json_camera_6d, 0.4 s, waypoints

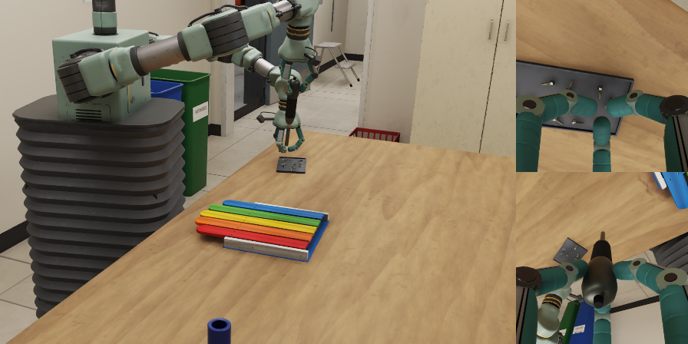R 96 -232 1641, -5 84 55, -100 -2 -6, 28, tips 0 -24 144, 18 11 143, -18 11 143. L 95 -72 2047, -2 94 34, -56 -29 78, 12, tips 0 14 133, 12 -7 133, -13 -7 133. Base. Camera 1421, 2 -94 -34
{"right": {"position": [0.096, -0.232, 1.641], "rotation": [0.036, 0.550, -0.835, -0.998, -0.024, -0.059], "gripper": 0.028, "thumb": [0.000, -0.024, 0.144], "index": [0.018, 0.011, 0.143], "middle": [-0.018, 0.011, 0.143]}, "left": {"position": [0.095, -0.072, 2.047], "rotation": [-0.828, 0.173, -0.533, -0.560, -0.292, 0.775], "gripper": 0.012, "thumb": [0.000, 0.014, 0.133], "index": [0.012, -0.007, 0.133], "middle": [-0.013, -0.007, 0.133]}, "base": [0.000, 0.000, 0.000]}

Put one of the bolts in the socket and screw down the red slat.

{"right": {"position": [0.096, -0.233, 1.640], "rotation": [0.036, 0.551, -0.834, -0.998, -0.024, -0.059], "gripper": 0.013, "thumb": [0.000, -0.011, 0.139], "index": [0.001, 0.002, 0.134], "middle": [0.000, 0.001, 0.132]}, "left": {"position": [0.100, -0.036, 2.057], "rotation": [-0.816, 0.182, -0.548, -0.576, -0.322, 0.752], "gripper": 0.013, "thumb": [0.000, 0.015, 0.133], "index": [0.012, -0.007, 0.133], "middle": [-0.012, -0.007, 0.133]}, "base": [0.000, 0.000, 0.000]}
